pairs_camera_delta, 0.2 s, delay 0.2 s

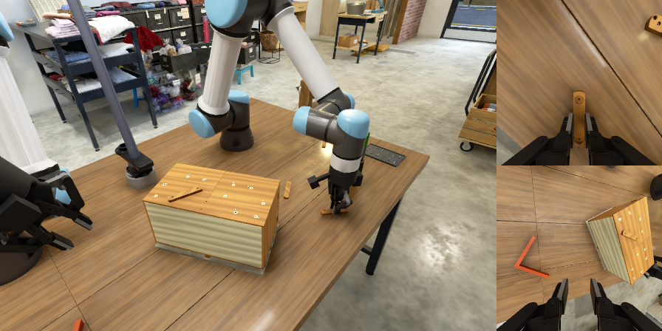R -284 102 445, 31 58 75, 62 -72 30, 32. L 264 121 846, 2 82 57, -12 -56 82, 15. Camera 619, -3 -82 -57

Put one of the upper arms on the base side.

R: position x=+0 y=+0 z=+0 | L: position x=-10 y=-34 z=-30 rotation rx=+3.7 ry=+3.1 rz=+1.4 grip=-14
